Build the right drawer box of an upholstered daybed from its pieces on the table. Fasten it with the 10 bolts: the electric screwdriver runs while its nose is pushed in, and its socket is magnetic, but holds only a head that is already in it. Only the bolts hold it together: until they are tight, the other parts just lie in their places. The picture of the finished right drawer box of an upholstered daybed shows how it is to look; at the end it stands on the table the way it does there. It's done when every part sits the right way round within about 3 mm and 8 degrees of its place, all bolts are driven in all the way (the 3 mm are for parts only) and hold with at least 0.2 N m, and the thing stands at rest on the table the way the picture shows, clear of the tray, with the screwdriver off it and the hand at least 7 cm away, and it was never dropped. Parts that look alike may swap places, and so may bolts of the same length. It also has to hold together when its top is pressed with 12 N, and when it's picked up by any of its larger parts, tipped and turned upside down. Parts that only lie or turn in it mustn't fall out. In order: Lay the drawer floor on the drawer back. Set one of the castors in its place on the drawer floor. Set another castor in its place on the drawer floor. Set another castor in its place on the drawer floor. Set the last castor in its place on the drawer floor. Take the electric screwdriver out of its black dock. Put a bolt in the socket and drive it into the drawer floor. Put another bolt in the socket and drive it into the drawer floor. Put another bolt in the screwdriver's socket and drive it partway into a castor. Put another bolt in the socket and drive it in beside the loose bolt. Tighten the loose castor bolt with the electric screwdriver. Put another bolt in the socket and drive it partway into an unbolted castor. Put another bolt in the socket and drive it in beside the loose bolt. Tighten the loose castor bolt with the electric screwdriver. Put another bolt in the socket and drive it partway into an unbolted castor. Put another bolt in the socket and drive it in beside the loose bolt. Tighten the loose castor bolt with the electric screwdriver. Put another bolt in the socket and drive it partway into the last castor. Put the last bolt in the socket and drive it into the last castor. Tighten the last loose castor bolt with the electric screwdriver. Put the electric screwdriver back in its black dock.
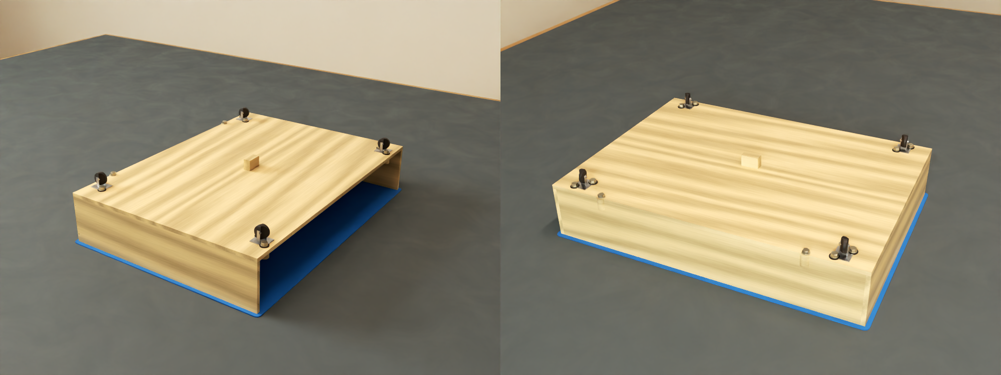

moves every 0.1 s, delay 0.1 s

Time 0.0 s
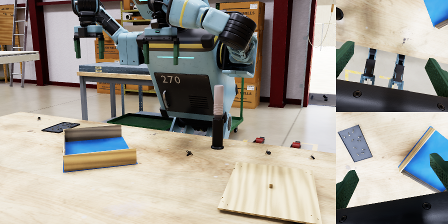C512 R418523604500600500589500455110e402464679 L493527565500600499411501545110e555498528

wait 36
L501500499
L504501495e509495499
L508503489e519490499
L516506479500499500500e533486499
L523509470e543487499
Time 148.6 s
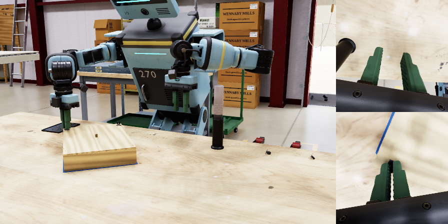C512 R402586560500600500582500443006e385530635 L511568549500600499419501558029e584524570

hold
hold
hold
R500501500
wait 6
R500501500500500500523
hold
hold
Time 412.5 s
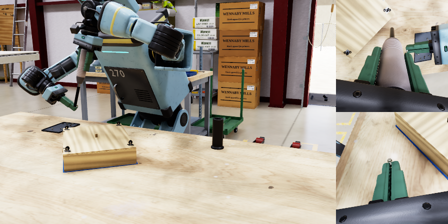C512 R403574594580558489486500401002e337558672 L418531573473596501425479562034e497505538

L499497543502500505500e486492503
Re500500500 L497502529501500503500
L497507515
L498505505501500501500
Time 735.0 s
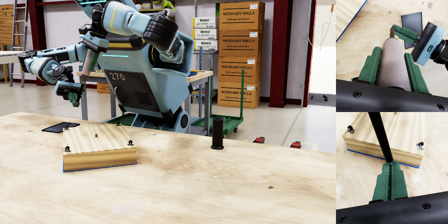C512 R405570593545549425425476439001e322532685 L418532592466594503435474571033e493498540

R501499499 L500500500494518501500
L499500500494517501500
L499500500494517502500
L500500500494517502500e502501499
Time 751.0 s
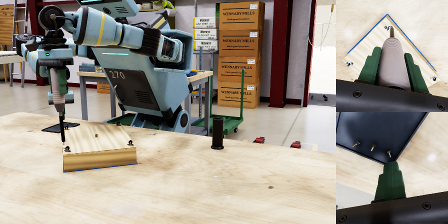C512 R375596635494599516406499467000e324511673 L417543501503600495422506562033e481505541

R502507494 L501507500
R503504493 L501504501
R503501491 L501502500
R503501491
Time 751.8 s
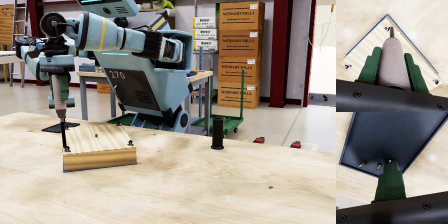C512 R377599629494599516406499466000e327513666 L418547501503600495422506562033e482507541

R499489503
R499493502
R499498501
hold
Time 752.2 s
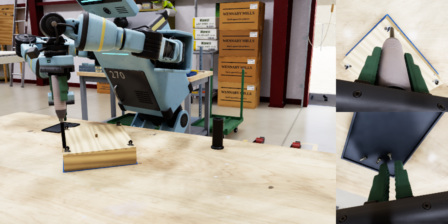C512 R377596629494599516406499467010e326512668 L418548501503600495422506562033e482507541

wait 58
L501500500
L501500501
L501500501
hold
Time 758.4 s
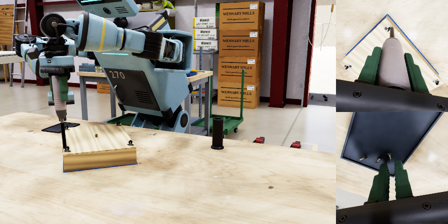C512 R377596629494599516406499466010e326512668 L418548501503600495422506562033e482508541

hold
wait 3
L500500500
L500502500
hold
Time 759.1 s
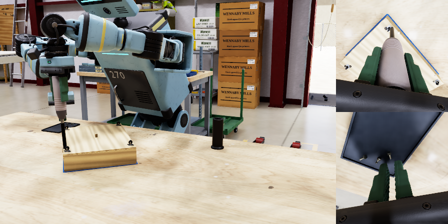C512 R377596629494599516406499466010e326512668 L418548501503600495422506562033e483508541

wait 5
L500498500
hold
L500498501
hold
L501500501
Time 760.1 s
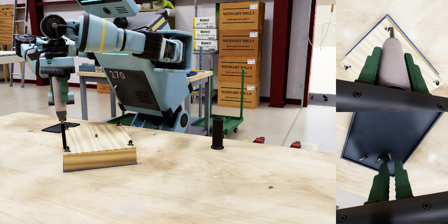C512 R377596629494599516406499466010e326512668 L418549501503600495422506562033e483508541

L500501500
L500501500
hold
hold
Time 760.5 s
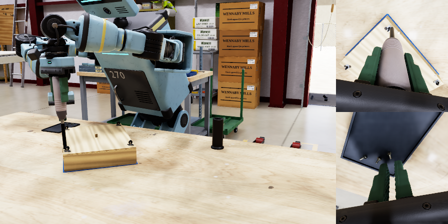C512 R377596629494599516406499466010e326512668 L418549501503600495422506562033e483508540

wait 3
L500499500
L500498500
hold
L499498500
L499499500
L500500500
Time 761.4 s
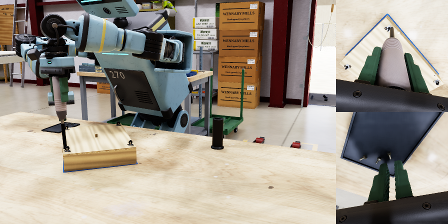C512 R377596629494599516406499466010e326512668 L418549501504600495422506562033e483508541

L500501500
L500500500
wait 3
L500500500
L501502500
L501504500
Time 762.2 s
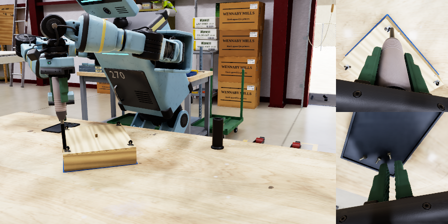C512 R377596629494599516406499466010e326512668 L418549501503600495422506562033e482508541

L500506499
L500506499
hold
hold
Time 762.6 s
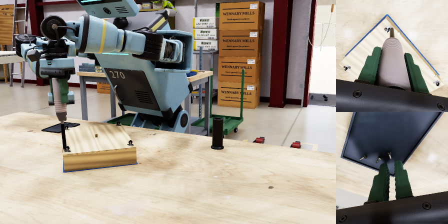C512 R377596630494599516406499466010e326512668 L418549501503600495422506562033e482509540

hold
hold
hold
hold
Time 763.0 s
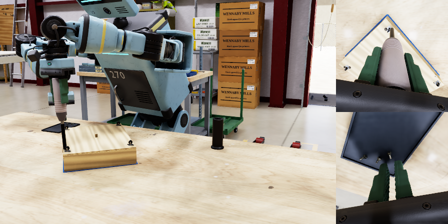C512 R377596630494599516406499466010e326512668 L418550501503600495422506562033e483509540

hold
hold
hold
hold
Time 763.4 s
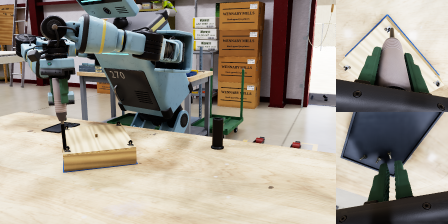C512 R377596630494599516406499466010e326512668 L418550501503600495422506562033e483509540

hold
hold
hold
hold
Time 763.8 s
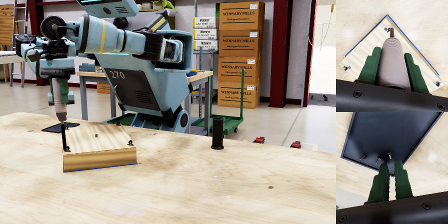C512 R377596630494599516406499466010e326512668 L418550501503600495422506562033e483509540

hold
hold
hold
hold
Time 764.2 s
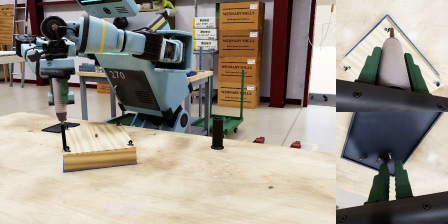C512 R377596630494599516406499466010e326512668 L418550501503600495422506562033e483509540

hold
hold
hold
hold
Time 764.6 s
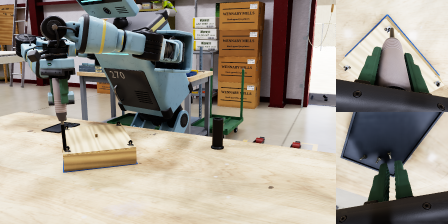C512 R377596630494599516406499466010e326512668 L418550501503600495422506562033e483509540

hold
hold
L500501500
L500499500
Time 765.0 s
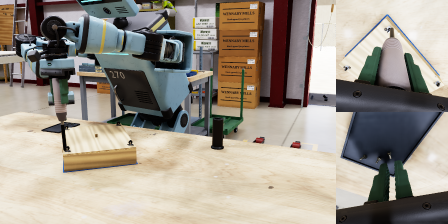C512 R377596630494599516406499466010e326512668 L418550501503600495422506562033e483509540

hold
hold
hold
hold
hold
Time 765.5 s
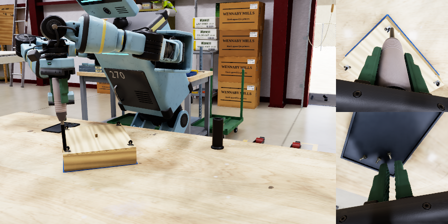C512 R377596629494599516406499466010e326512668 L418549501503600495422506562033e483509540

hold
hold
hold
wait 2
R501500500500500500503 L500499500
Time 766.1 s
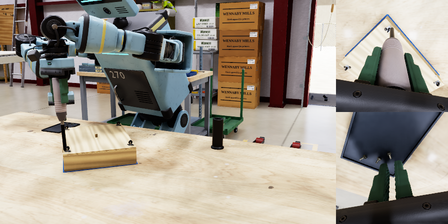C512 R377596629494599516406499466010e326512668 L418549501503600495422506562033e483509540

R501499500500503500500 L499483501
R502498501500507500500 L498462503
R504497503500512500496 L498460516500500502500
R506496504500516500500 L498475533500500504500e518490497
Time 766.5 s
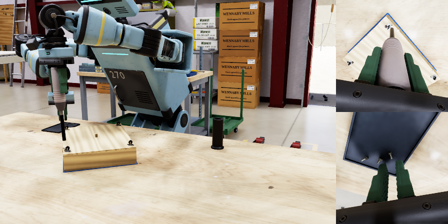C512 R377595630495599516404499474010e326512668 L417539502503600496422505562033e481505541

R506495503500517500500e499497503 L500488542501500505500
R505495503500517500500 L502493547502500506500
R505496503500518500500 L502493550502500507500
R506497503500518500500 L501495552502500506500
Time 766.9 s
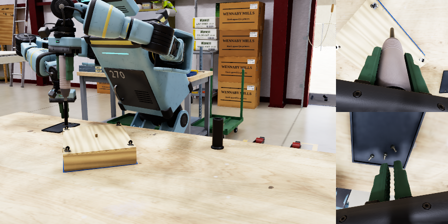C512 R380593631499599517400499500008e326511669 L418534521495600496422498562033e491503540

R505495502500517500500 L500494553502500506500
R505496503500517500500 L501495553502500506500
R506499503500517500500e499499503 L501496552502500507500
R506504502500516500500 L500497552502500507500
